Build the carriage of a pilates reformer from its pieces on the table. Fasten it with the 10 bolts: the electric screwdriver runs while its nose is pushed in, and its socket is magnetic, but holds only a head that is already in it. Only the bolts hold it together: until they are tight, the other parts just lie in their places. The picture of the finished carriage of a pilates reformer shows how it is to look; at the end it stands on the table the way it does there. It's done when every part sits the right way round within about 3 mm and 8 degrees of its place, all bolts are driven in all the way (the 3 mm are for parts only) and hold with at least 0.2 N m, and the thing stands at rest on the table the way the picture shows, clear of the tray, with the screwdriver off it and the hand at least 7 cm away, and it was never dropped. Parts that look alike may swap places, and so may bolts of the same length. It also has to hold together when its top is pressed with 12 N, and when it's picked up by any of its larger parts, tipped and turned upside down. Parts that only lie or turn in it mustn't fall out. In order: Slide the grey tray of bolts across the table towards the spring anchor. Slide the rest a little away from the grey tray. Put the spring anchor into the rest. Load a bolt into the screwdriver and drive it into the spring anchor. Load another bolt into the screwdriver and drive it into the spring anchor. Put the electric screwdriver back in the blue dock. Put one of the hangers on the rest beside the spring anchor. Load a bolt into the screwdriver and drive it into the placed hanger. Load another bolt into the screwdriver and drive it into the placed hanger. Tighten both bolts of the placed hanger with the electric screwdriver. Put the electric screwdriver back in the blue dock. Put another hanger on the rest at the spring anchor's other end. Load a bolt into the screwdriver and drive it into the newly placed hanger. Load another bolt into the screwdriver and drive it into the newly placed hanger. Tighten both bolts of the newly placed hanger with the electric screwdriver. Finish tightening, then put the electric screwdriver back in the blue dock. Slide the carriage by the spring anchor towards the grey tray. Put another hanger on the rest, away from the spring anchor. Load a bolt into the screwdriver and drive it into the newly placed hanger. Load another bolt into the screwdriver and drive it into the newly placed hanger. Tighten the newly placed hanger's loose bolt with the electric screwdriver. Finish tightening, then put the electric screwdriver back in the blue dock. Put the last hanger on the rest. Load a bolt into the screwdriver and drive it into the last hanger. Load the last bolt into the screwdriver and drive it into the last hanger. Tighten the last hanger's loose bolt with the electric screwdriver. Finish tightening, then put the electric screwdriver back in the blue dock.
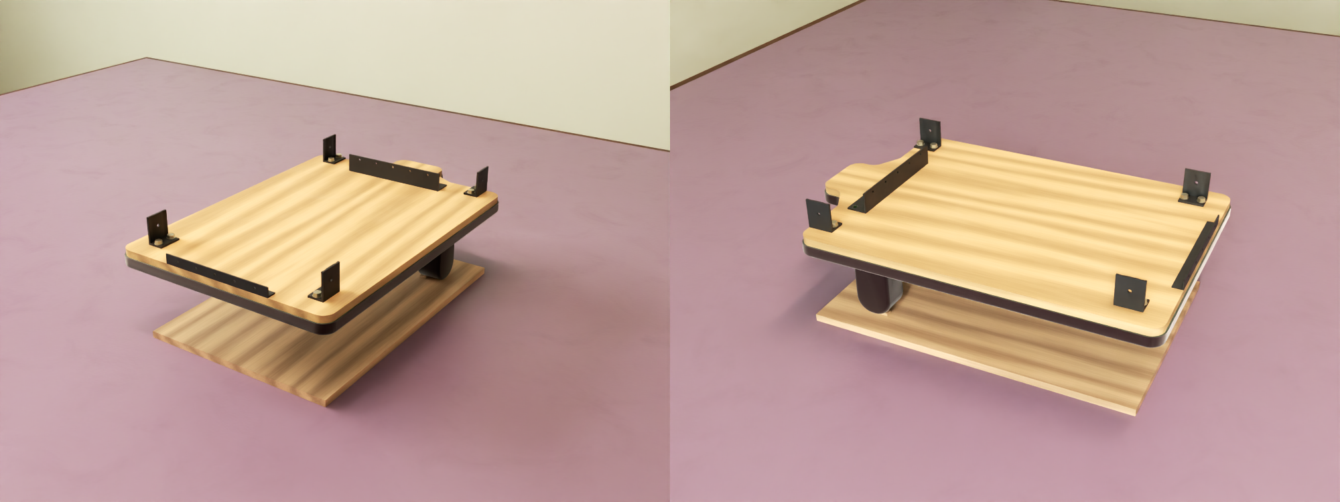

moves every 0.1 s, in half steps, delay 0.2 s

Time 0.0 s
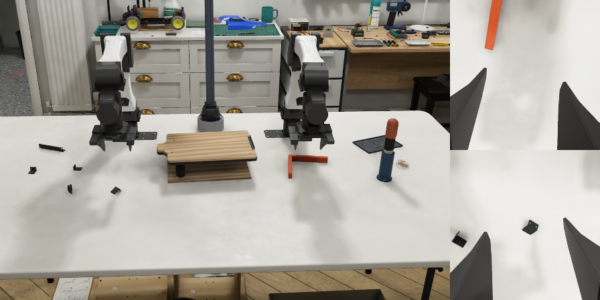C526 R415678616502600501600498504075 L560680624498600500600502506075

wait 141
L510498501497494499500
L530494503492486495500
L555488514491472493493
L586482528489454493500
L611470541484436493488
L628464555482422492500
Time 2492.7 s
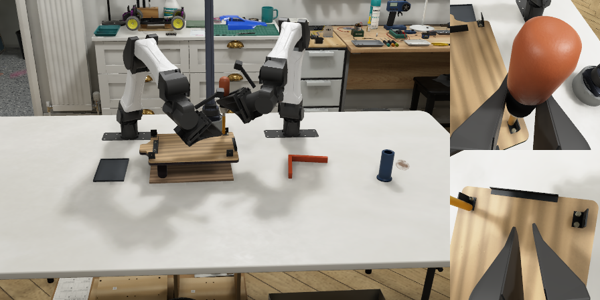C526 R493669633560573533541507409017 L492650661413540530533500595029

L500476504497500507500
L502512496501500495500
L504542491505500485500
L504558491507500480500
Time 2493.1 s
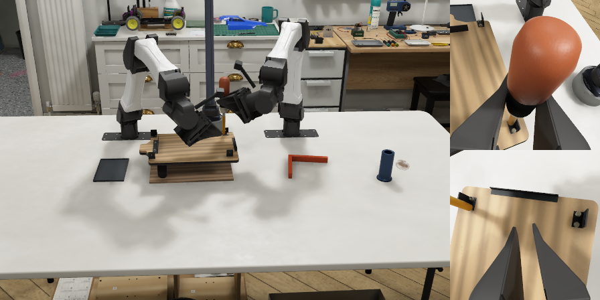C526 R493669633560573533541507409017 L492650661413540530533500595029

L506566490506500475500
hold
L506558494
L506558494
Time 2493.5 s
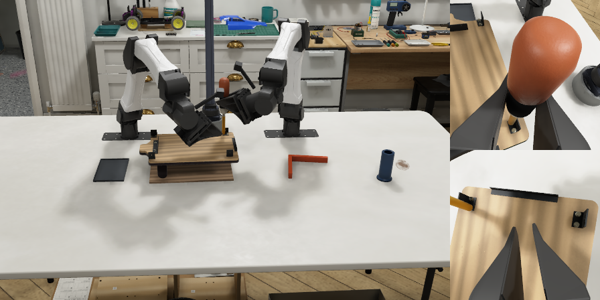C526 R493669633560573533541507409017 L492651661414540530533499595029

hold
hold
L505538497502500485500
L502488503498500501500
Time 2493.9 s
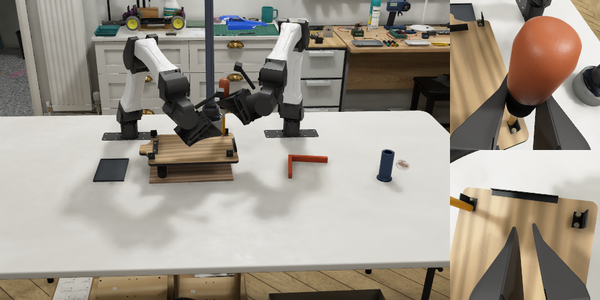C526 R493669633560573533541507409017 L492652660414541530533498595029

L501454509494500513500
L501448509492500514500
L501452509
hold
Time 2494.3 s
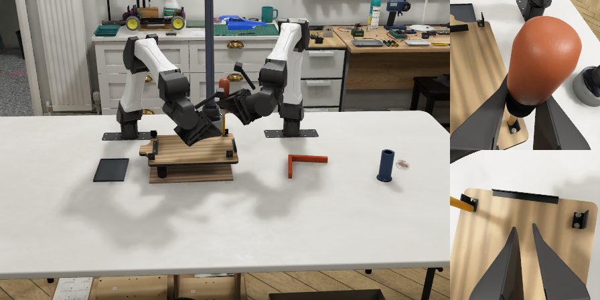C526 R493669633560573533541507409017 L492651660413539530533499594029

hold
hold
hold
hold
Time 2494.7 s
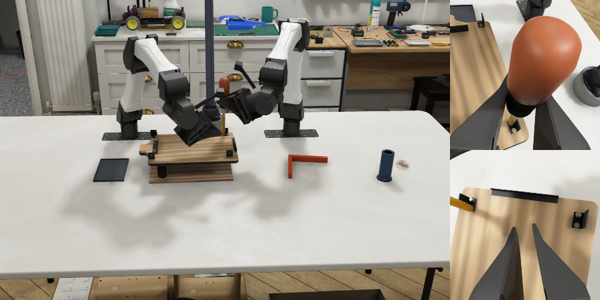C526 R493669633560573533541507409017 L492650661413539530533500594029

hold
hold
hold
hold
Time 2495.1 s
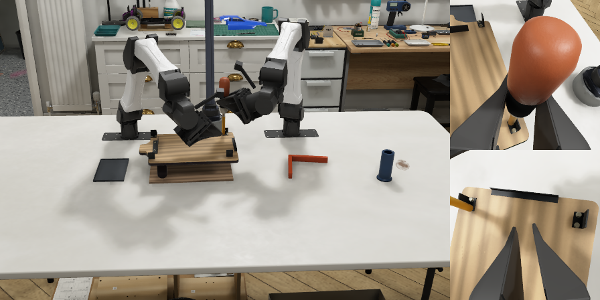C526 R493669633560573533541507409017 L492650661413539530533500594029

hold
hold
hold
hold
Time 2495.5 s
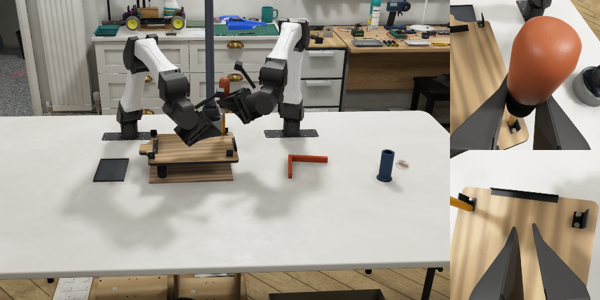C526 R493669633560573533541507409017 L492650661413539530533500594029

hold
L500474504495500508500
L502512499500500496500
L501542495504500484500
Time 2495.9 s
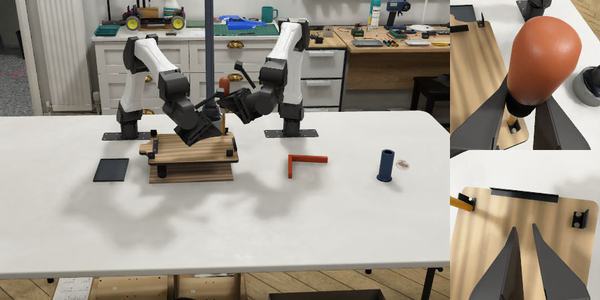C526 R493669633560573533541507409017 L492650661413539530533500594029

L505560492506500478500
L505568492505500474500
L506566494505500474500
L505542497503500482500
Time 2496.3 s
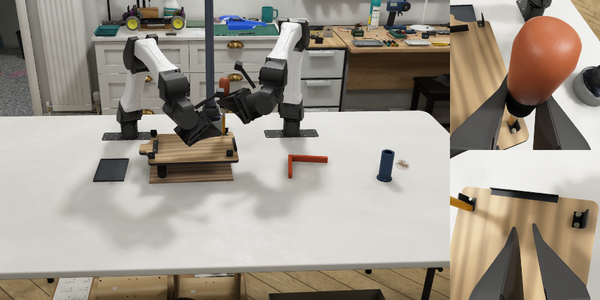C526 R493669633560573533541507409017 L492651661413540530533499595029

L505488504497500499500
L504454507494500513500
L503448510492500514500
hold
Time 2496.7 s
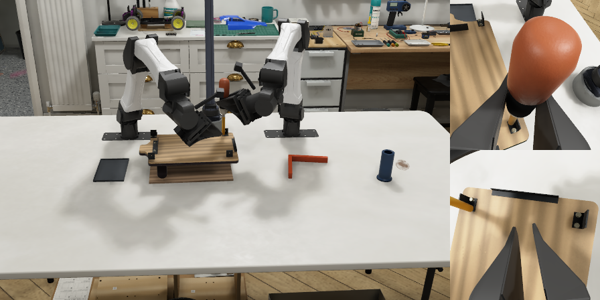C526 R493669633560573533541507409017 L492651660414540530533498595029

hold
hold
hold
hold
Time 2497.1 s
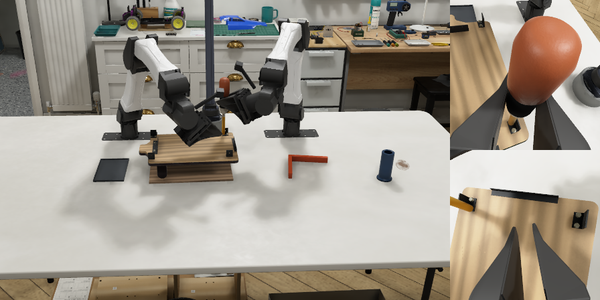C526 R493669633560573533541507409017 L492650660413539530532499595029

hold
hold
hold
hold
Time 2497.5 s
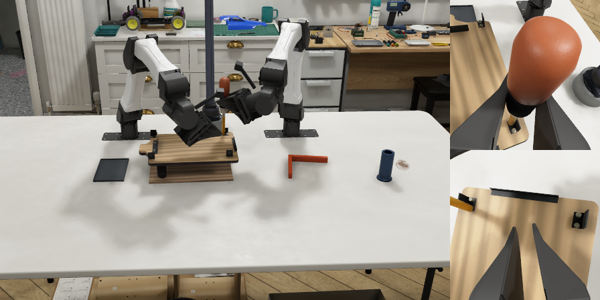C526 R493669633560573533541507409017 L492650660413539530532499595029

hold
hold
hold
hold
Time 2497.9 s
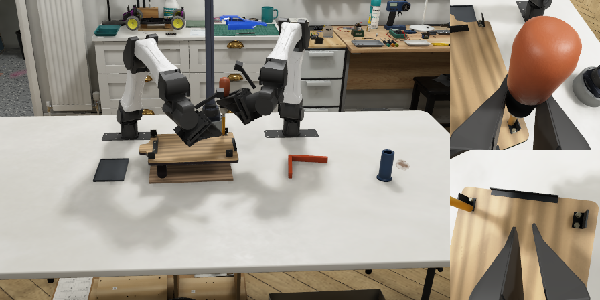C526 R493669633560573533541507409017 L492650660413539530532499595029

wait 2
L500480504496502505500
L500520500499500491500
L501548497503500482500
L503564493505500476500
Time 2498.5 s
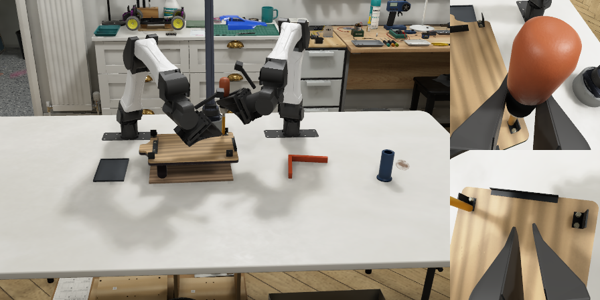C526 R493669633560573533541507409017 L492650660413539530532499595029

L506570494505500474500
hold
L503536498502500485500
L499482505495500503500
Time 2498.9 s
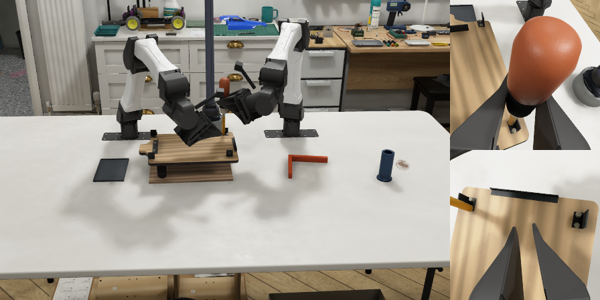C526 R493669633560573533541507409017 L492651660413540530533499595029

L498454508494500513500
L499452510491500512500
hold
L500458507493500511500
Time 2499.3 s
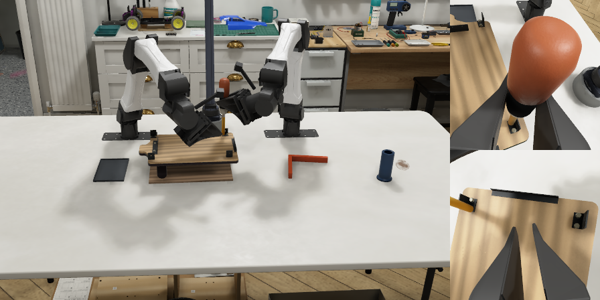C526 R493669633560573533541507409017 L491651660413539531533499594029

L500460507
hold
hold
hold
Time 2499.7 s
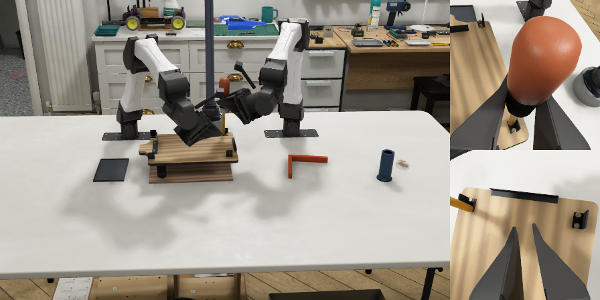C526 R493669633560573533541507409017 L491650661413539530533499594029

hold
hold
hold
hold
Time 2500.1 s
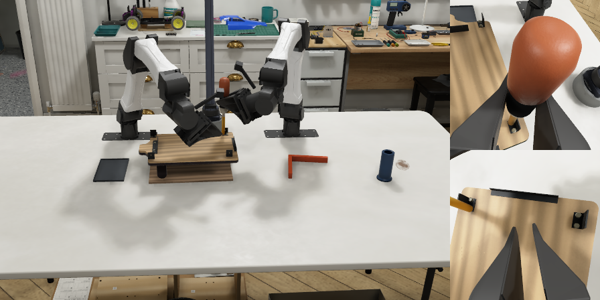C526 R493669633560573533541507409017 L491650661413539530533499594029

hold
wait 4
L500468507493500509500
L501502502499500498500
L502538496502500485500
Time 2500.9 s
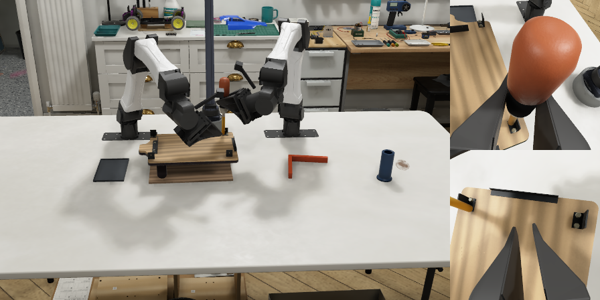C526 R493669633560573533541507409017 L491650661413539530533500594029

L503558493504500479500
L505570492505500474500
L505570492505500474500
L507558496505500476500
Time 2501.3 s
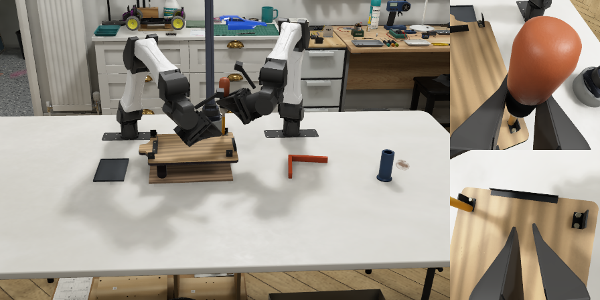C526 R493669633560573533541507409017 L491651661413539530533499595029

L505508504499500494500
L503460510494500510500
L503450512492500514500
L503452512
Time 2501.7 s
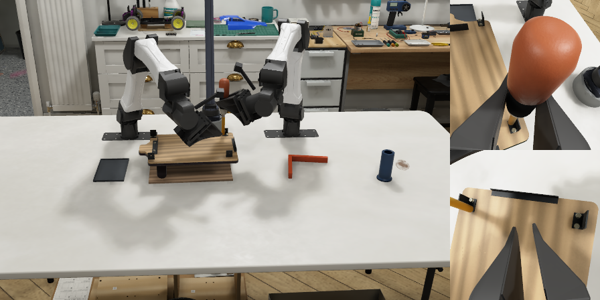C526 R493669633560573533541507409017 L491651660413539531533498595029

hold
hold
hold
hold
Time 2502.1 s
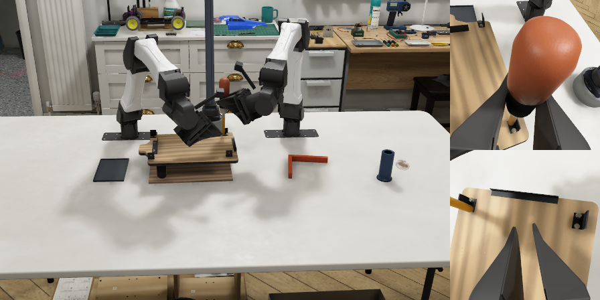C526 R493669633560573533541507409017 L492650660413539530533499595029

hold
hold
hold
hold
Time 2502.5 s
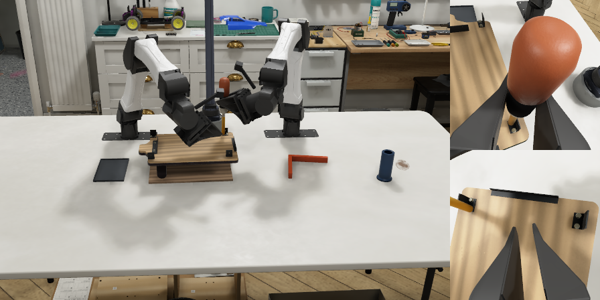C526 R493669633560573533541507409017 L492650660413539530533500595029

hold
hold
hold
hold
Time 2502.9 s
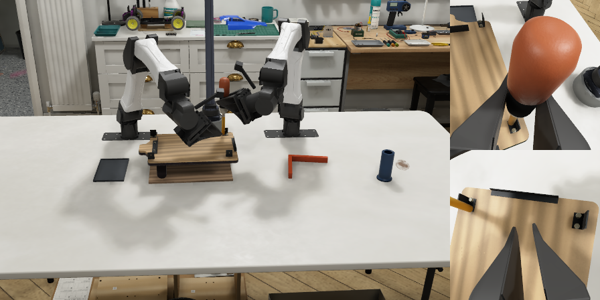C526 R493669633560573533541507409017 L492650660413539530533500595029

hold
hold
L502472508495500508500
L504506502500500496500
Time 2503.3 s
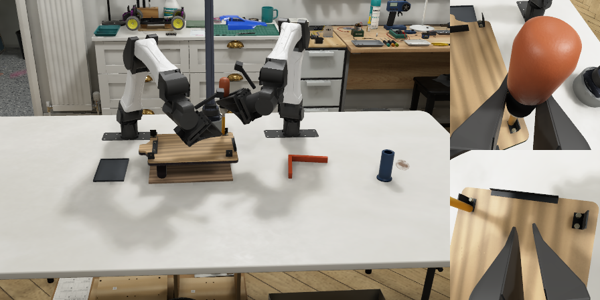C526 R493669633560573533541507409017 L492650660413539530533500595029

L504540495504500484500
L506560494505500476500
L508572493504500472500
L508572493506500471500
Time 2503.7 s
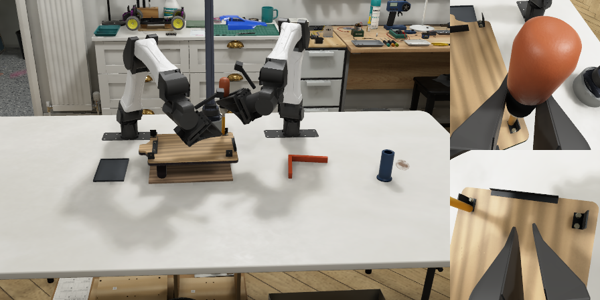C526 R493669633560573533541507409017 L492651660413539530532499595029

L506552499503500477500
L503500505498502497500
L500460512494502510500
L501452513492502514500
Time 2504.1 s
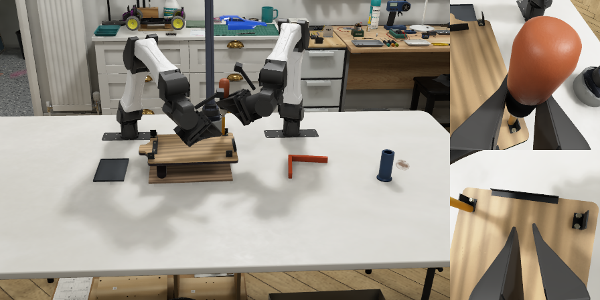C526 R493669633560573533541507409017 L492652660413540530532498595029

L501456513
hold
L502460511
hold
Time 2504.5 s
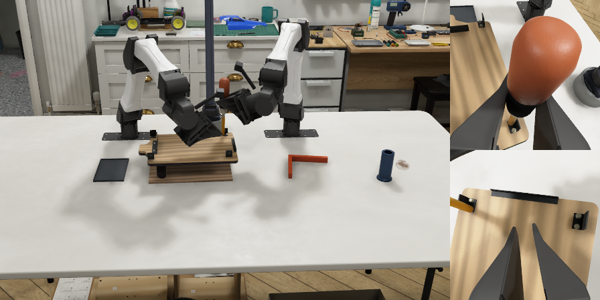C526 R493669633560573533541507409017 L491650660413539530533499594029

hold
hold
hold
hold
